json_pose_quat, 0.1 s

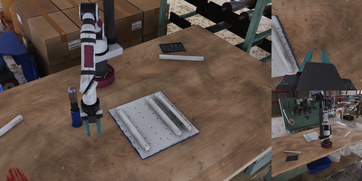R 385 -233 76, 0 2 -100, -37 -93 -1, 30. Camera 1101 -553 968, -61 45 -65, 57 82 3
{"arm": {"position": [0.385, -0.233, 0.076], "rotation": [0.007, -0.982, 0.191, 0.002], "gripper": 0.030}}

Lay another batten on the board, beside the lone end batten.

{"arm": {"position": [0.379, -0.286, 0.077], "rotation": [0.001, -0.970, 0.242, 0.002]}}
